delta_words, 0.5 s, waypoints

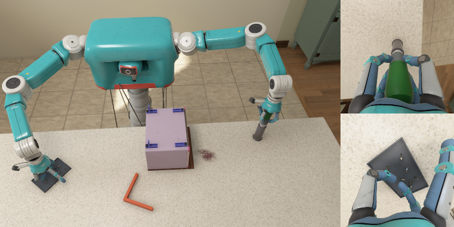R -552 1055 555, 0 100 0, 42 0 91, 9, tips 0 -12 111, 96 0 108, 0 11 111, -96 0 108. L 433 932 770, 0 100 0, -62 0 78, 30, tips 0 24 122, 22 0 123, 0 -19 122, -22 0 123. Base. Camera 1088, -1 76 65, 100 1 0

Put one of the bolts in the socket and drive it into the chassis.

R right 9 away 11 cw 13t500500500i500500500m500500500r500500500 L up 1 tipaway 0 close 15t500472483i460500470m500537471r539500471
